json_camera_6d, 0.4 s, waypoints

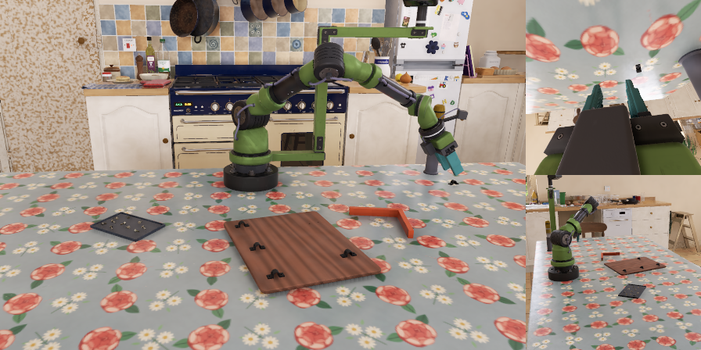R 551 -23 1246, 55 77 32, -15 -29 94, 44. Camera 433, 1 -95 -31
{"arm": {"position": [0.551, -0.023, 1.246], "rotation": [-0.821, 0.569, 0.041, -0.153, -0.289, 0.945], "gripper": 0.044}}

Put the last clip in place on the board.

{"arm": {"position": [0.581, -0.036, 1.305], "rotation": [-0.813, 0.577, -0.076, -0.296, -0.297, 0.908], "gripper": 0.044}}
